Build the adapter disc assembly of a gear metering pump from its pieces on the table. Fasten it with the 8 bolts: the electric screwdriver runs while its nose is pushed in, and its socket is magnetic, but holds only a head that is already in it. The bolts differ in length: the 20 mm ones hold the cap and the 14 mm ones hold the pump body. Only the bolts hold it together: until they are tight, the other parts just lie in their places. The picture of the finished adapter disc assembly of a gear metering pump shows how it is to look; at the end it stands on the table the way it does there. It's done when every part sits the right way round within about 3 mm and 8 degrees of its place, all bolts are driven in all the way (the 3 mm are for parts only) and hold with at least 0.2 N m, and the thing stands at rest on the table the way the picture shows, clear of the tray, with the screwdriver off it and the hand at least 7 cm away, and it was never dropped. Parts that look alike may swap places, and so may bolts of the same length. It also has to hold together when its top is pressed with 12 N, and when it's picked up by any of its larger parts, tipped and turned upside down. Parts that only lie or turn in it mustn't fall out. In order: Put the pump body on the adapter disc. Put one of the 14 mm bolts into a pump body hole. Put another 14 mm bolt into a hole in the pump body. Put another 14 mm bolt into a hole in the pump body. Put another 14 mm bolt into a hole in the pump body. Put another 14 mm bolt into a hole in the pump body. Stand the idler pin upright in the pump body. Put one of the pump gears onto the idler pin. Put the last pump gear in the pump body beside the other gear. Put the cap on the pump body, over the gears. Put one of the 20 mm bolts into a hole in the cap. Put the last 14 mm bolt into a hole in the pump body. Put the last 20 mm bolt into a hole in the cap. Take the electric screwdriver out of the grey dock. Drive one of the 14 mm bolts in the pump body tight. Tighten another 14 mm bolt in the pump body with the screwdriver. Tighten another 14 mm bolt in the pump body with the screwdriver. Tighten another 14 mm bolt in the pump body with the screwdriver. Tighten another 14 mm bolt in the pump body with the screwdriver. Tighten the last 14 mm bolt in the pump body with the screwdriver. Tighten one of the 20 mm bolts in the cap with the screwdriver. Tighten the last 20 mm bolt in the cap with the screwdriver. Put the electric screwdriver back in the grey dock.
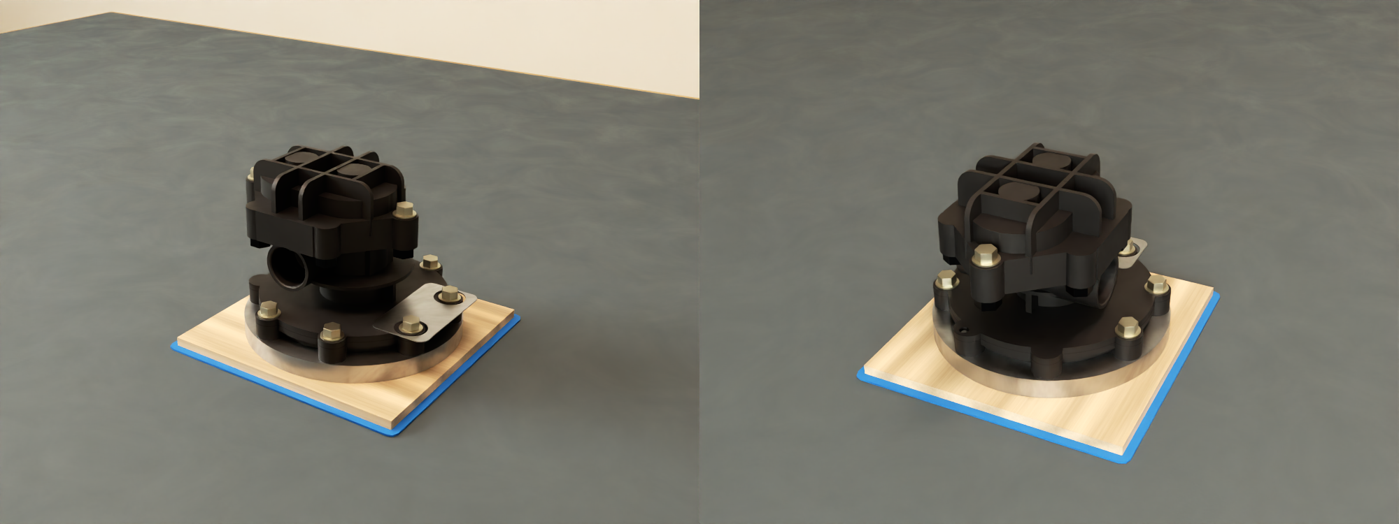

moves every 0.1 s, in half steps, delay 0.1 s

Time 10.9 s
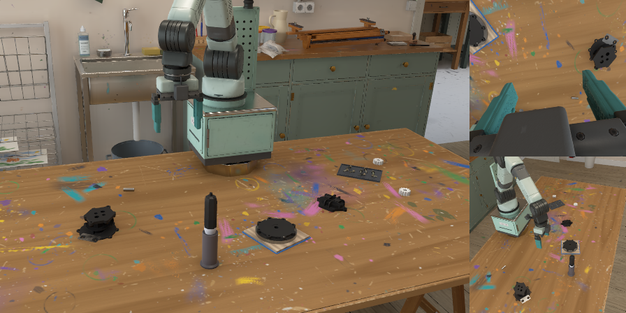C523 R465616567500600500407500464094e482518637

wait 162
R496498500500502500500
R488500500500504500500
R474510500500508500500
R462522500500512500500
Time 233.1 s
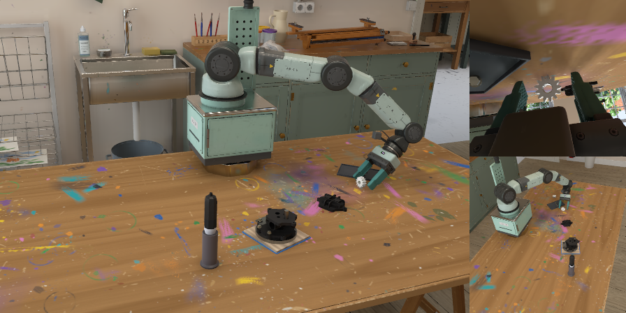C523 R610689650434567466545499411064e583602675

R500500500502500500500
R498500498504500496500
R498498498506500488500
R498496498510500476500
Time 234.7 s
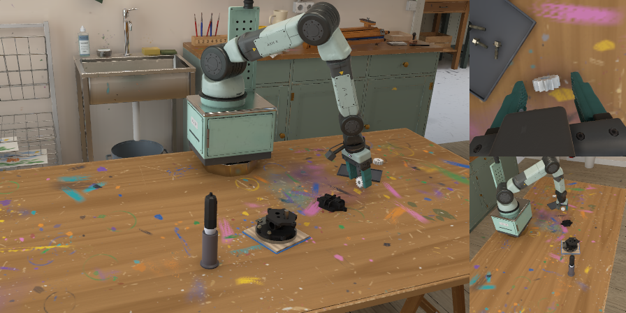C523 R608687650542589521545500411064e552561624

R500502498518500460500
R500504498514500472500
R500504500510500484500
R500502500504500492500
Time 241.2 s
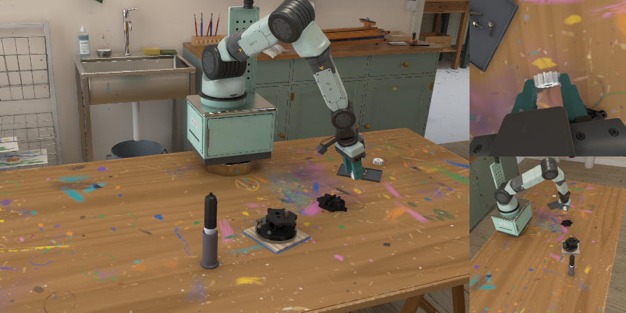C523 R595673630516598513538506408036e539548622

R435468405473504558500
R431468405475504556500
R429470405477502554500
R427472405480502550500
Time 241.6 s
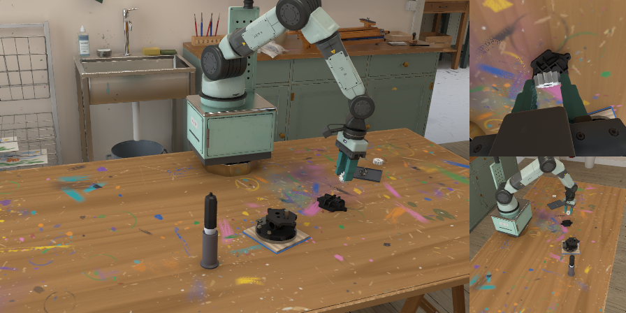C523 R582666612480598497534504406036e545546628

R427474407482502546500
R425476411484502542500
R425478417486502538500
R421482417486502534500
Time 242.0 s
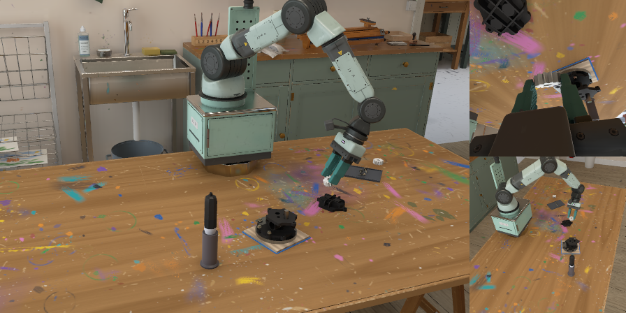C523 R566661593450586486531503405036e548551627

R421488419488502528500
R419492421492502524500
R419496421494502520500e482524466
R429504431494502514500
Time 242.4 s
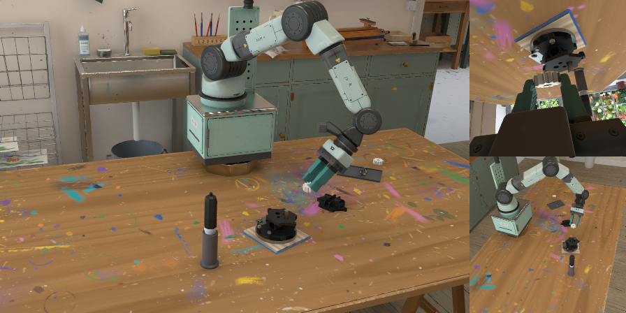C523 R547658574433572481529502404036e546556622

R441512443496502510500
R458518460498500508500
R470524474498500504500
R486522486
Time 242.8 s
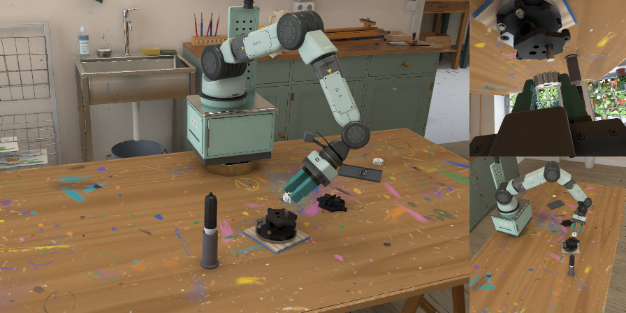C523 R538661565429567481528502404036e544561617

R496518494
hold
R500504500
hold
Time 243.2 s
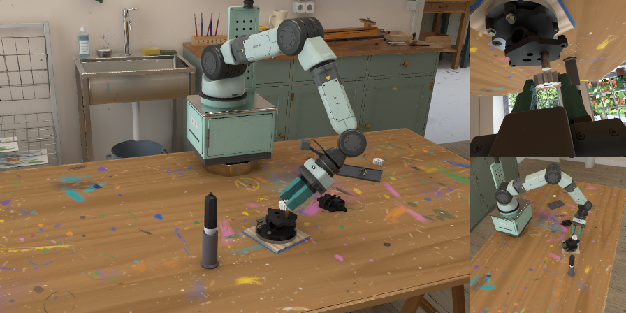C523 R536664563429567480528501404036e544563616

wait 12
R502504500
R502506498
R502506498
R502506498
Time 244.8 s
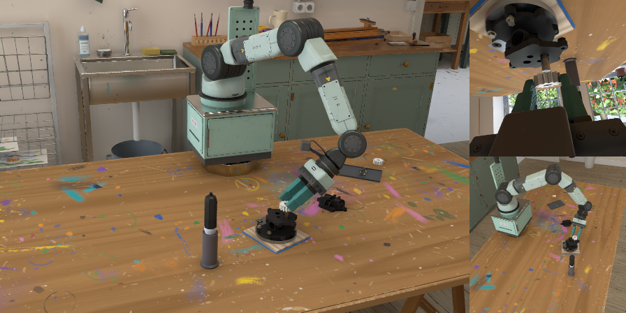C523 R537665563429567480528501404036e544564616

R502508500
R502508500
R500506502
R500506502
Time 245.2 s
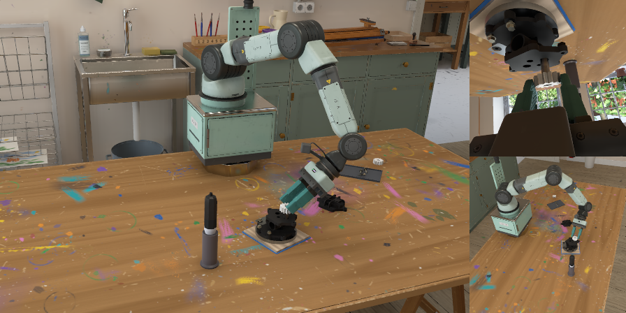C523 R537666563429567480528501404036e545565615

R500508500
R500510500
R500510502
R500510502
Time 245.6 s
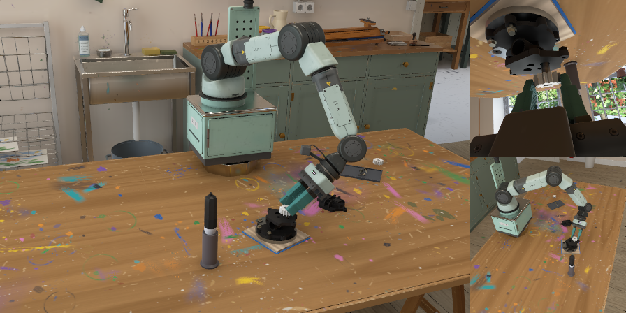C523 R537668563429567480528501404036e545567615

R500510500
R500512500
R500512500
R500510500
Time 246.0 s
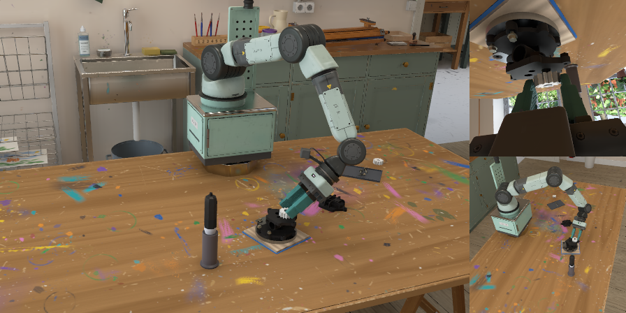C523 R537671563429567480528501404036e546568615

R500508500
R500506500
R500506500
hold
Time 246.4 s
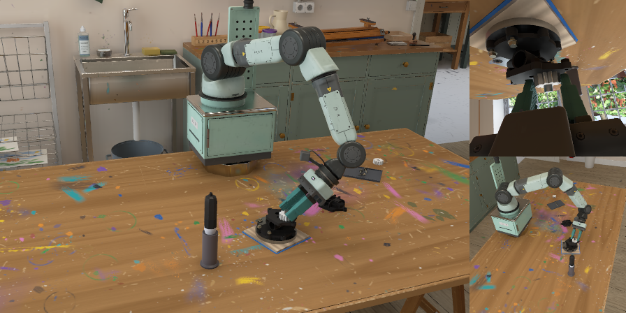C523 R537672563429567480528501404036e546569615

R500500500
hold
hold
hold
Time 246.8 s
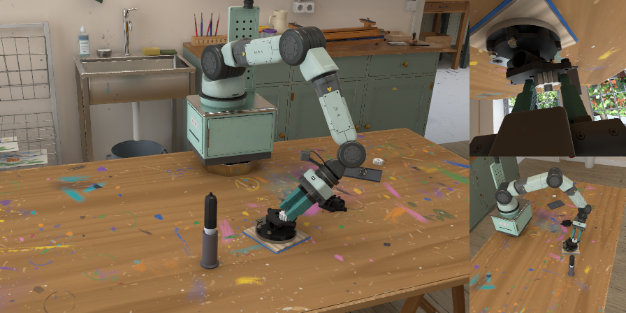C523 R537672563429567480528501404036e546569615

hold
hold
hold
hold
R500502500
hold
R500504500
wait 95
R500502500502500500514
R500502500502500500510
hold
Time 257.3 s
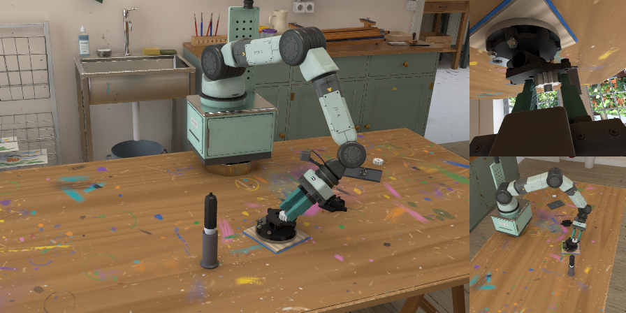C523 R537672563428567480528501404040e546570614

hold
hold
R500494500
R502488500
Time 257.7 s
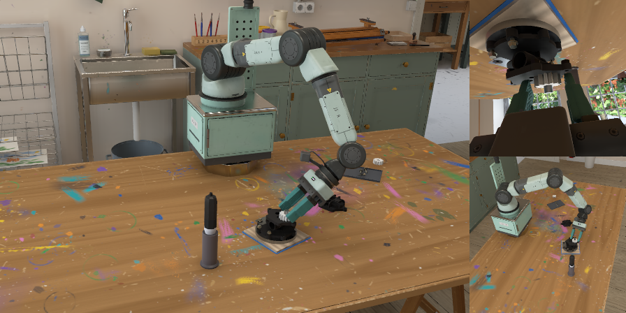C523 R537672563429567481528502404046e546569614

R506478502
R512470504
R522464514
R536458524500502498505
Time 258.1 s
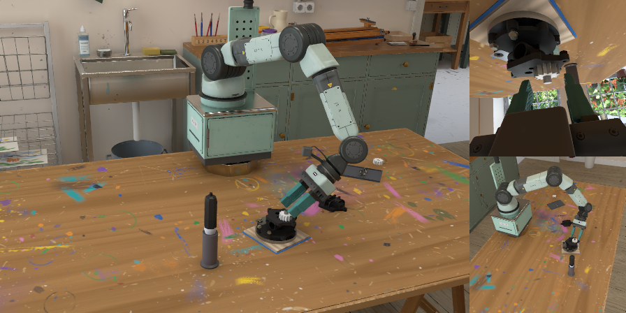C523 R539667564429567481528502404046e546565616

R554460539
R565468553500504498504
R573478563500504496500
R577484569502504496500
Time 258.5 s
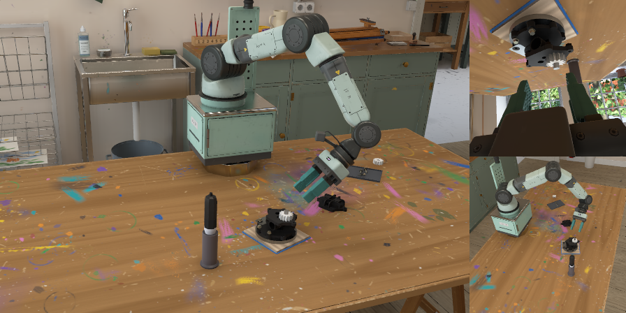C523 R551659574430569482526501403050e550560623

R575490571502502496500
R575490573502502494503
R577492577502504492500
R573496577502504492505
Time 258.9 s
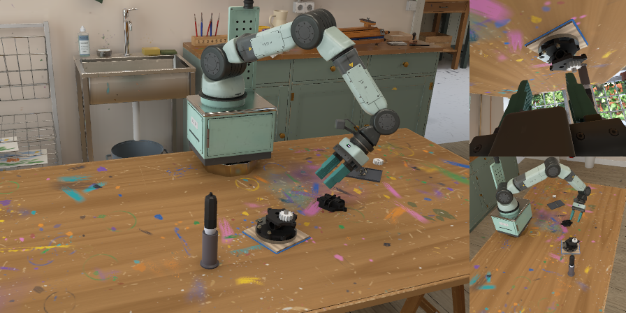C523 R570656592433572484524501403053e557559631

R573500581502504490500
R571500583502504488500
R571502585504502488500
R569506587504502488503
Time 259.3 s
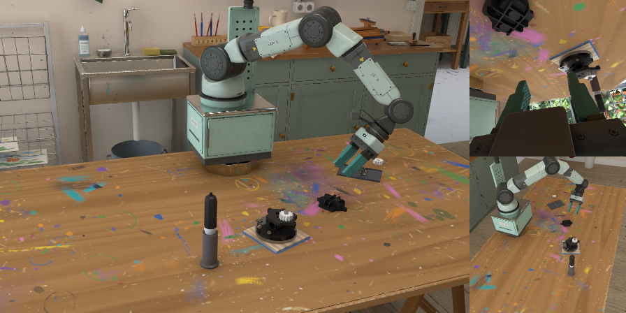C523 R584656607438577487522501402055e562559638

R565508587504504486500
R563508589502504486500
R563510589502502484500
R563514593504502484500
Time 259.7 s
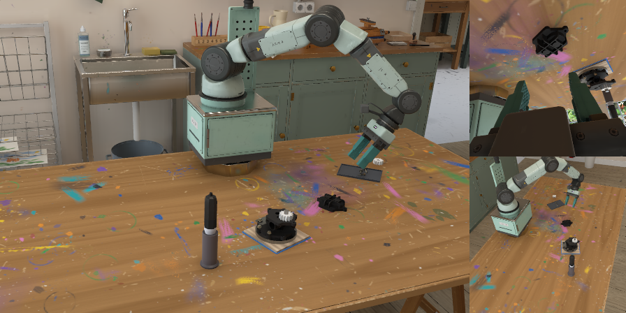C523 R598658626445583490520501402058e567560646

R559514591504504482500
R557514593504504482505
R555512593504502480500
R555514591504502480500
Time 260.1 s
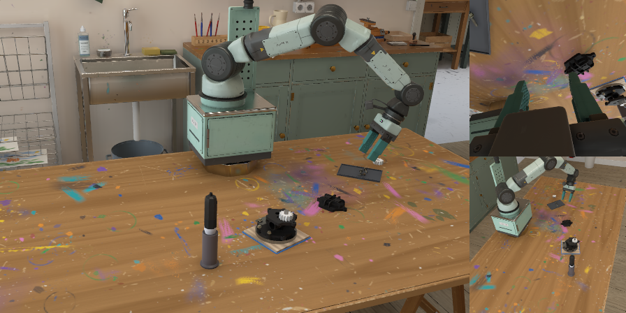C523 R611661647456590493518501402063e570560654

R553518593502504480497
R551524597502504478500
R549526600504502476500e512506536
R545526598504502476500
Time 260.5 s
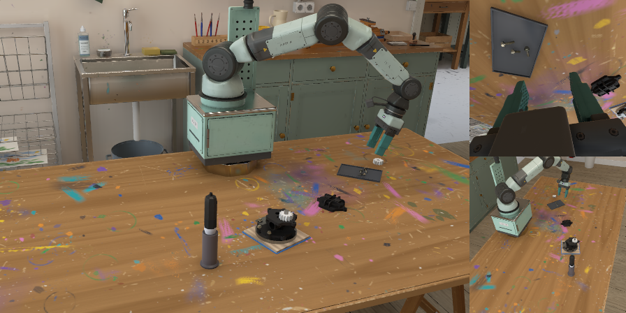C523 R622665667471596496516500401060e574561663

R543528602504502476500
R543530602504502474500
R537536592504504476500
R529538576502504480500
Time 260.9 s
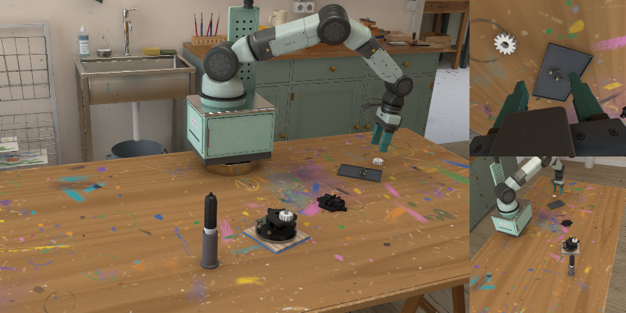C523 R631671689489599499514501401060e576564673

R523538558502502484500
R518534542502500486500
R510528522
R504518508
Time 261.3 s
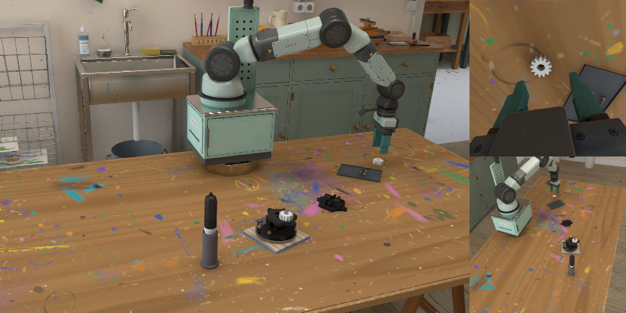C523 R636679701500600501513501401060e578568680

R500510502
hold
hold
hold
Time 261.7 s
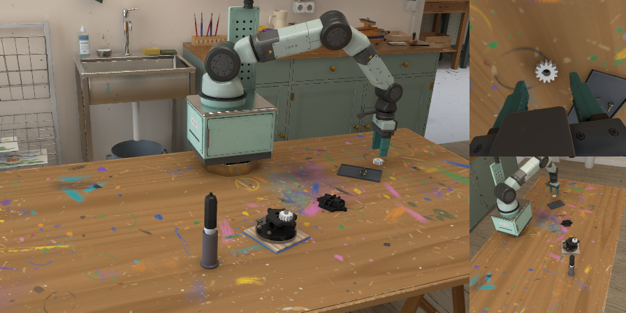C523 R636681701500600501513501401060e579568680

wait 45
R500500500500498500492
R500502500500494502500
R498502500498488508500
R498504502496478514500
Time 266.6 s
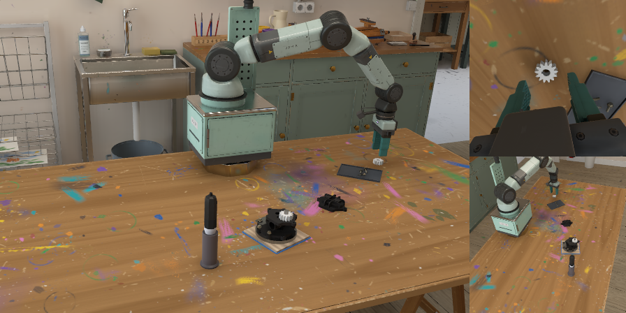C523 R636681701497600500517500402052e579570680

R496506504494468518500
R494508502492458522500
R494508500490450526500
R496508500486448528500
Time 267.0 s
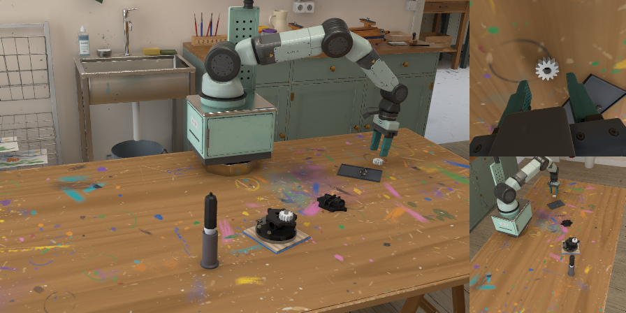C523 R635682701485599493542500409052e582580684

R496508500482448526500
R498510498478448524500
R502508498476448522500
R502506498476448520500
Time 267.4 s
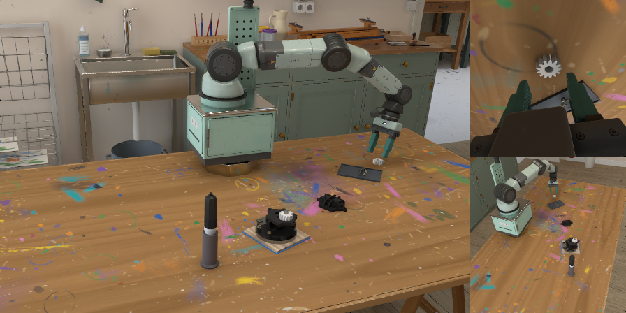C523 R635684701473592471573500432052e582594696

R502506496474448518500
R504506496472446514500
R506504498470448510500
R506504498472454508500
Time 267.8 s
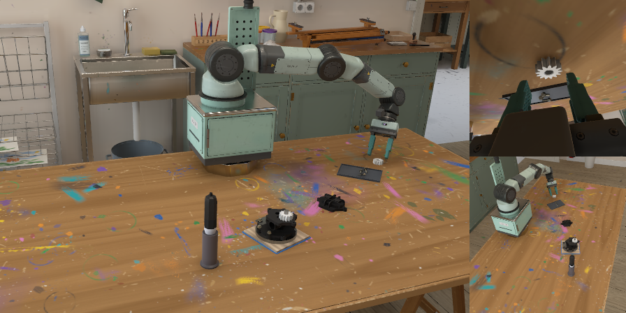C523 R635685701480580444594500467052e580601707

R506508500476460506500
R506510500482468502500
R504512500488478500500
R502510500492488500500
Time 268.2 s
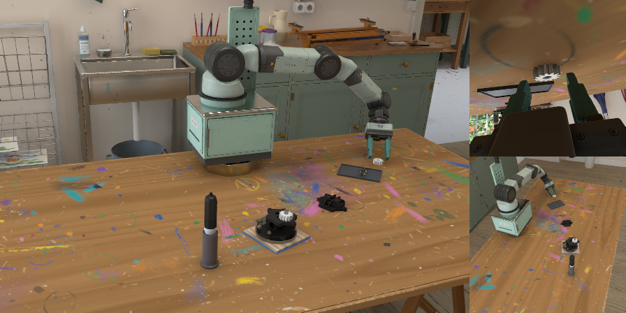C523 R637687700495569428600500493052e578601713

R502510500496494500500
R500508500
R500506500500500500460
R500502500500500500460
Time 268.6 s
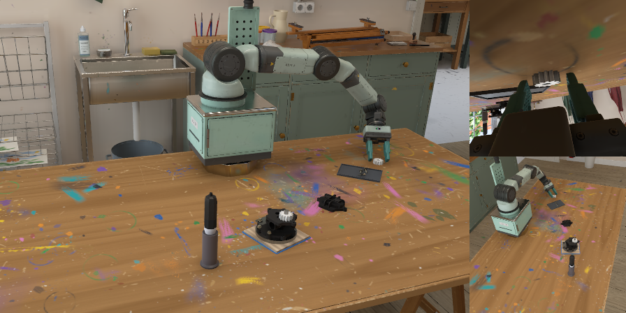C523 R637689700498567426600500498052e578603714

R500500500500500500460
R500500500500500500460
R500500500
hold
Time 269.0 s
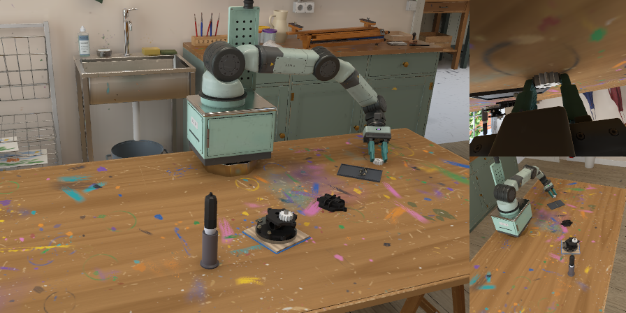C523 R637689700498567426600500498036e578603714

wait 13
R498498500504500500500
R494496502510500500500
R488494506522500498500
R480492510532500498500
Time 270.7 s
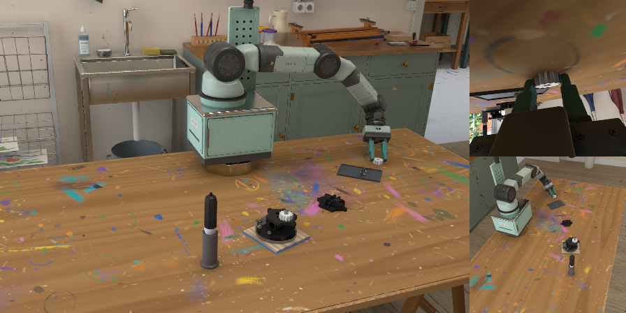C523 R635689701499573431600499498036e579596712

R474490514544500498500
R470490518554500501500e507402410
R466490520562500501500
R464492522564502499500
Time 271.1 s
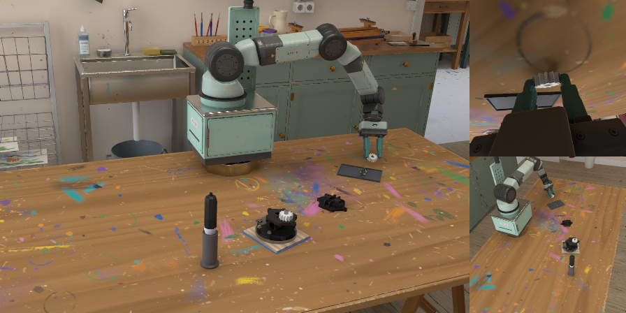C523 R629687704500593463600499498036e580575694

R464496522564502499500
R464498520564500499500
R464500520564500499500
R464500522566500499500
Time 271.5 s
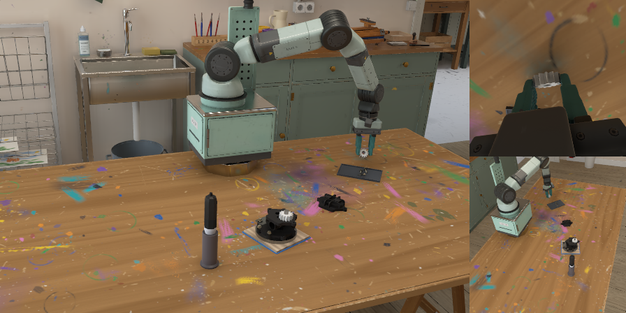C523 R622686708501600503600499497036e577568668

R464504522564500499500
R468506522564500499500
R472506518556500499500
R476506512548500498500
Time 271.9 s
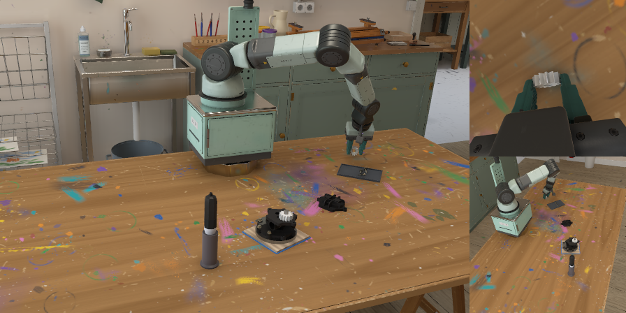C523 R614687713502588547600500497036e570583638

R482506510536500498500
R488506506524500498500
R494504502512500500500
hold
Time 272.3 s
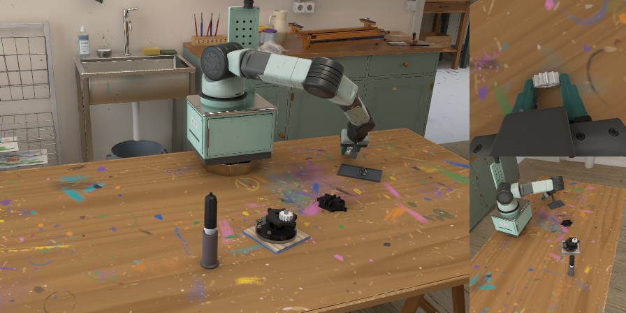C523 R611688715503575566600499497036e564597626

hold
R500500500500500500500
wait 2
R500502500
R500504500
R500504500
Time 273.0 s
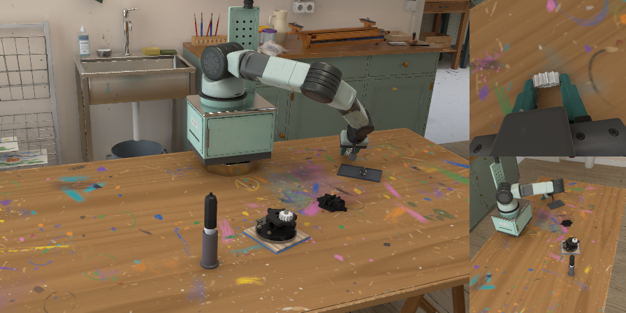C523 R611688715502574567600499497036e564598626

R500506500
R500508500
R500506500
R500506500
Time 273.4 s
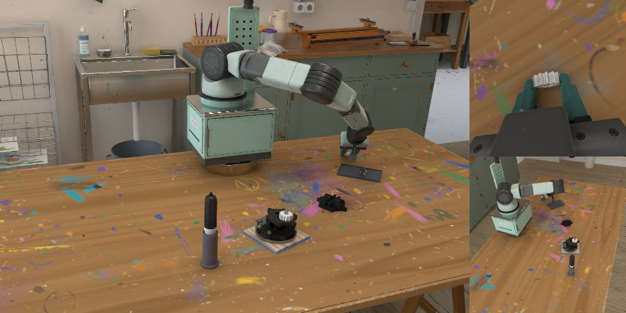C523 R611689715502574567600499497036e564599626

R500500500
hold
hold
hold
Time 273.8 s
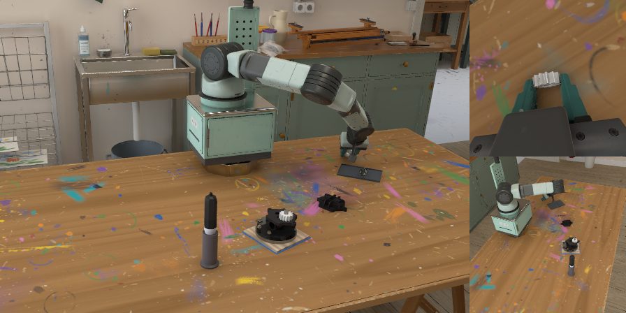C523 R611689715503574567600499497036e564599627

hold
hold
hold
R500500502500500500528
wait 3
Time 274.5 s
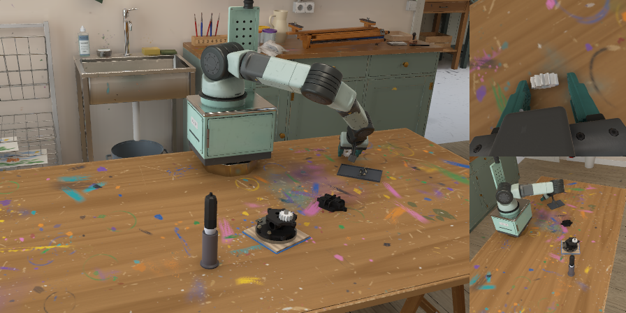C523 R611689715503574567600499497064e564599627

hold
R500498500494500500500
R498498500486500500500
R498496502476500500500
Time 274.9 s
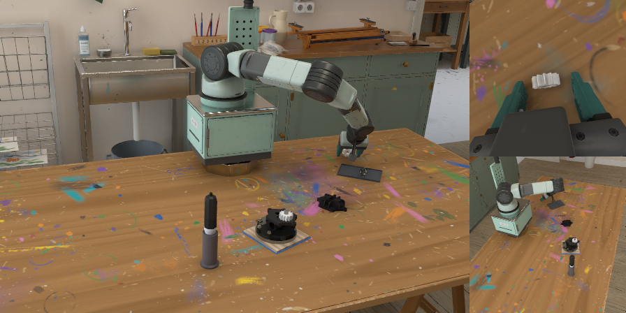C523 R611689715503578563600499497064e566594629

R498496502464500502500
R498496504452498504500
R500496502444500503500
R500496502438500501500
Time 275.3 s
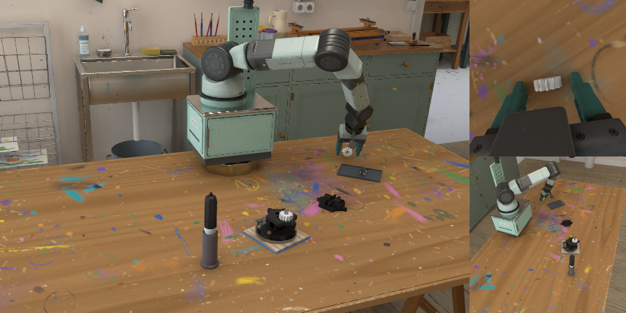C523 R610688715501596529600500497064e575571655

R500496500438500501500
R502496500438500501500
R502496502434500501500
R502498500436500503500
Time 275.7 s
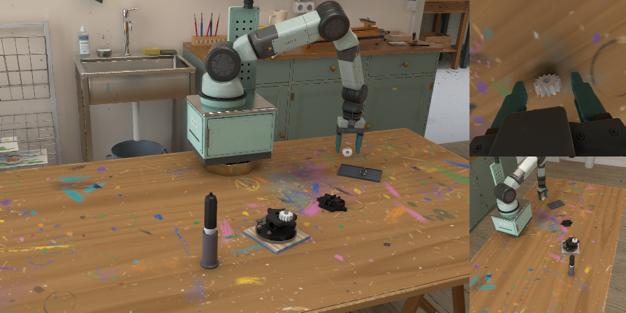C523 R610687716500599489600500497064e576562692

R500498502436500503500
R500500502434500501500
R500500502438498501500
R498502502446498501500
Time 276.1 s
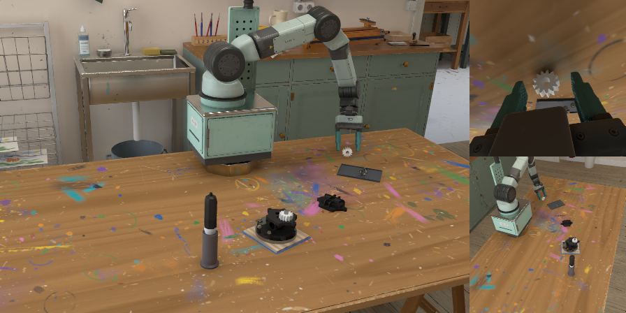C523 R611687716499584446600500498064e573573717

R498504504456500502500
R498504504470500502500
R500502502480500502500
R500502500490500500500
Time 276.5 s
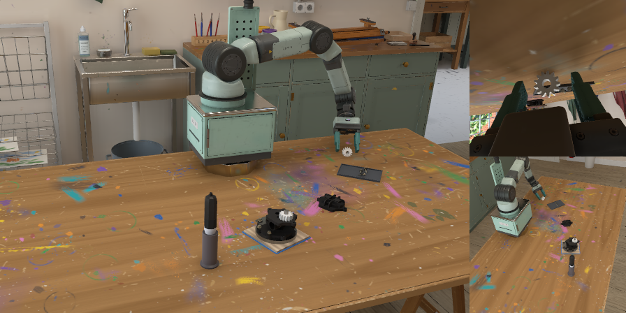C523 R611687717498568426600500498064e571584727

hold
hold
hold
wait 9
R500500500500500502495
